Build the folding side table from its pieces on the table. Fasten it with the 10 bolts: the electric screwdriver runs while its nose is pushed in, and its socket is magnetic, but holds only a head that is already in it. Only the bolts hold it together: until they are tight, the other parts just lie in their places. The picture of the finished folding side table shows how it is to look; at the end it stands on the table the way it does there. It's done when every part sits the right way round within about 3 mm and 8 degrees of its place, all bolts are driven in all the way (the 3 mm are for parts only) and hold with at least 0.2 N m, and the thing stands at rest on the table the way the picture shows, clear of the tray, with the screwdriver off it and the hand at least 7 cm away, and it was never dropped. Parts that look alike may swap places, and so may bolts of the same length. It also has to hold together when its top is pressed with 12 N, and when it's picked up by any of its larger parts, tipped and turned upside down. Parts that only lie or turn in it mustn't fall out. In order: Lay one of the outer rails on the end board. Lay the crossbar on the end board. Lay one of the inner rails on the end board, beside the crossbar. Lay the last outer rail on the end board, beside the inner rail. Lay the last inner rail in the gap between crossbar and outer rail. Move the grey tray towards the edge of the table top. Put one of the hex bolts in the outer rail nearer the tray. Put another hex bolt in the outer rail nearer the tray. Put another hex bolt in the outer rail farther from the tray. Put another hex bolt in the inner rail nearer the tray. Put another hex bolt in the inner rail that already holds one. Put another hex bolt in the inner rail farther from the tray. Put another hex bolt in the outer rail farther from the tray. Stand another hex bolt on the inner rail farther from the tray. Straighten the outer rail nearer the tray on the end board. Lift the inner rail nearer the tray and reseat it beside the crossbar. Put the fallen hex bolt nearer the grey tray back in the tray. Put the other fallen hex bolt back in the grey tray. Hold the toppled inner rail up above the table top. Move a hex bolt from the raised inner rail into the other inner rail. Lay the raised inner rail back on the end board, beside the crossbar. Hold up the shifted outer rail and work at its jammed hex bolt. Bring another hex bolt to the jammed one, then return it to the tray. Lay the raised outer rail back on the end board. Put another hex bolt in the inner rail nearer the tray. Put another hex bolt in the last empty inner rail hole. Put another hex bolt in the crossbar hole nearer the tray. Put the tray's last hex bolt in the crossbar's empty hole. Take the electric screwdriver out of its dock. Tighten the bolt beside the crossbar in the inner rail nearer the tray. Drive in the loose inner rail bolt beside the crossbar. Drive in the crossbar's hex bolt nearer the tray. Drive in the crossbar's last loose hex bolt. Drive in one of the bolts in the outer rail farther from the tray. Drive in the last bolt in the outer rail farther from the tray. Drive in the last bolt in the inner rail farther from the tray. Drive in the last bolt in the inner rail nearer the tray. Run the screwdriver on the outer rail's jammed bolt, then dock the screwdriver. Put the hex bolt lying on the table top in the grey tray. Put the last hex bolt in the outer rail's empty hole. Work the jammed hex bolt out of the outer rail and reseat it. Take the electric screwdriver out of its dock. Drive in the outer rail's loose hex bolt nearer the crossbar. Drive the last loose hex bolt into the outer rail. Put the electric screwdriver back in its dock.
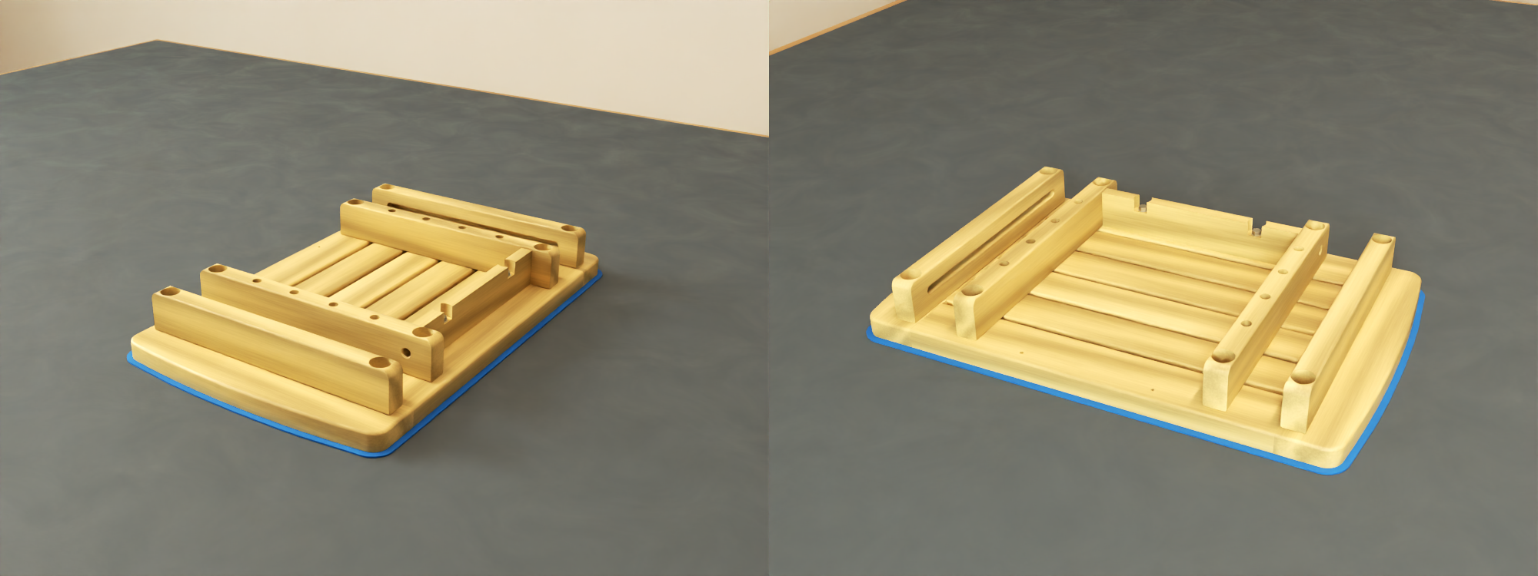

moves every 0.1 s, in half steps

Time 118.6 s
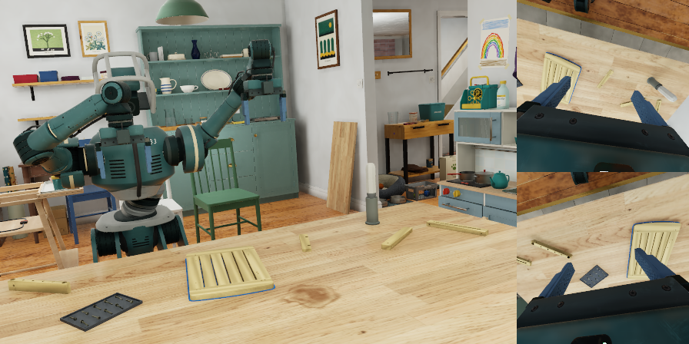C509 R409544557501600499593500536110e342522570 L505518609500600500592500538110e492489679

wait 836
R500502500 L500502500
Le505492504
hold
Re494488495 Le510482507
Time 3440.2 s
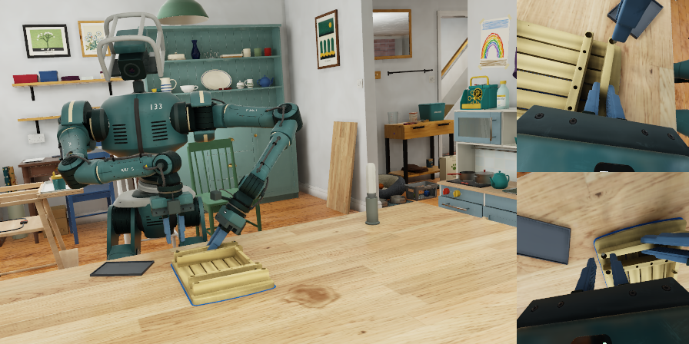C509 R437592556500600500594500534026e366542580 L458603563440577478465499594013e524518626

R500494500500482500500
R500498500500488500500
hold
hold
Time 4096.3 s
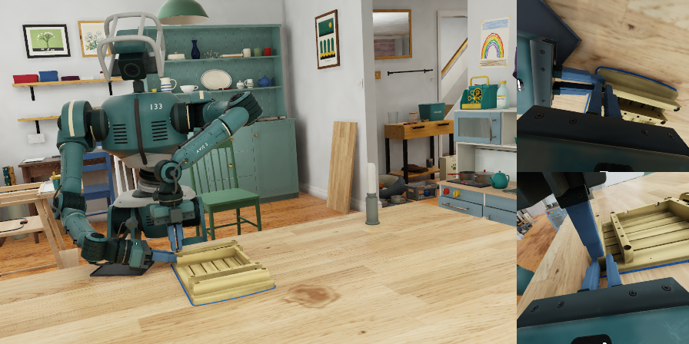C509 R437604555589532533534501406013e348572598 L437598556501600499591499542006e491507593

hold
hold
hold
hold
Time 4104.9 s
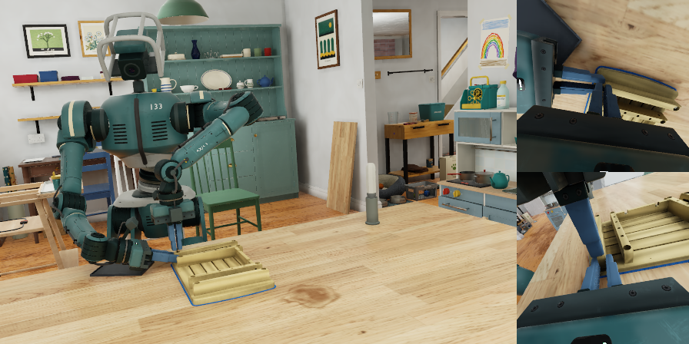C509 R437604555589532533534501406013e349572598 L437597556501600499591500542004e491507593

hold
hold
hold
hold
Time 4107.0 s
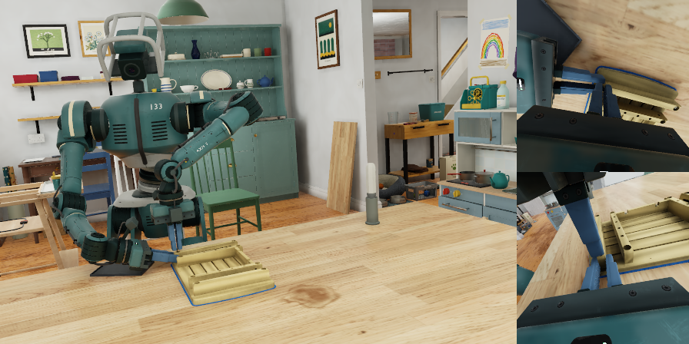C509 R437604555589532533534501406013e349572598 L437597556501600499591500542004e491507593

hold
L500494500
hold
hold
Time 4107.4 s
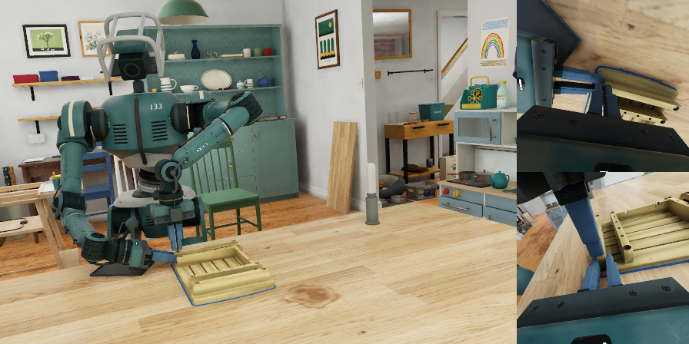C509 R437604555589532533534501406013e348572598 L437597556501600499591500542004e491507593

hold
hold
hold
hold
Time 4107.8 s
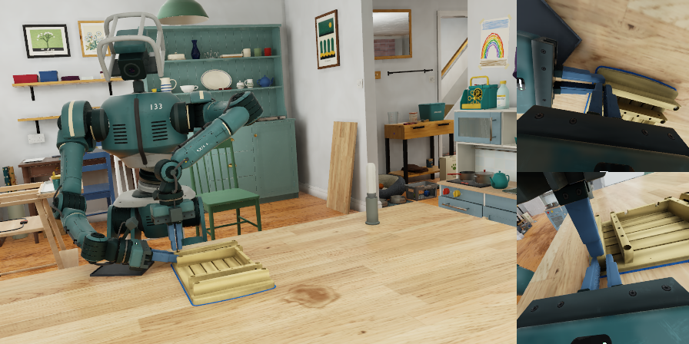C509 R437604555589532533534501406013e348572598 L437597556501600499591500542004e491507593

hold
hold
hold
hold
hold
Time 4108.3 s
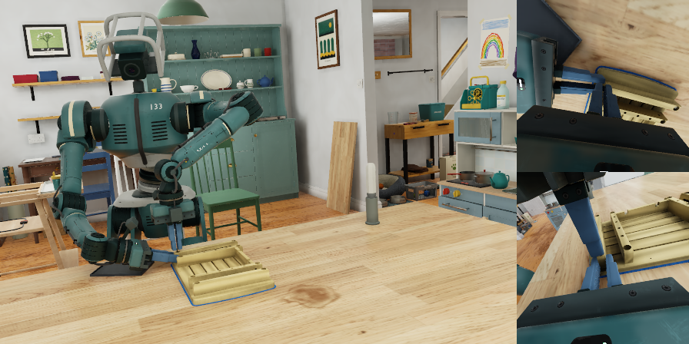C509 R437604555589532533534501406013e349572598 L437597556501600499591500542004e491507593

hold
hold
hold
hold
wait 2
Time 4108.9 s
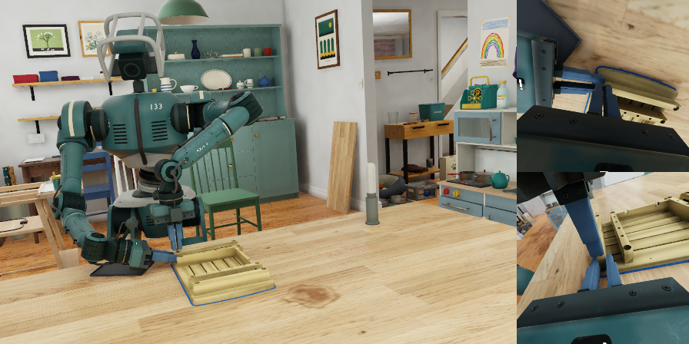C509 R437604555589532533534501406013e349572598 L437597556501600499591500542004e491507593

L500496500
hold
hold
hold
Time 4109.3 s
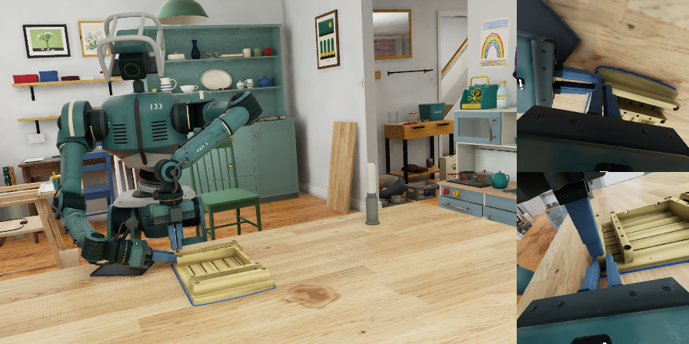C509 R437604555589532533534501406013e349572598 L437597556501600499591500542004e491507593

hold
hold
hold
hold
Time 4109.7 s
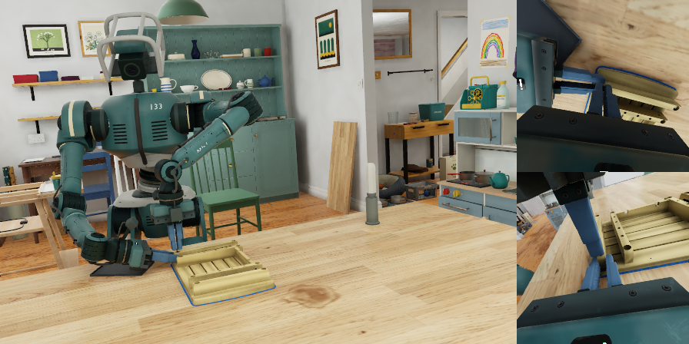C509 R437604555589532533534501406013e349572598 L437597556501600499591500542004e491507593

hold
hold
hold
hold
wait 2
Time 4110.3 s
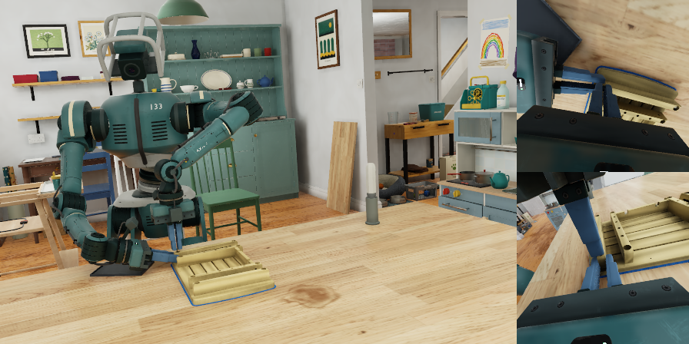C509 R437604555589532533534501406013e349572598 L437597556501600499591500542004e491507593

L502498501
L500500503
L500502503
L500502503502500501514
L500502503503500500506
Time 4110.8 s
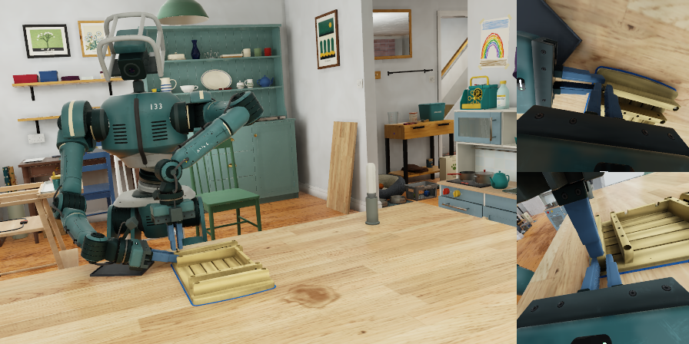C509 R437604555589532533534501406013e349572598 L437597556500600499591500542012e491507593

R497514500
L500504500
L501506498
L500508497
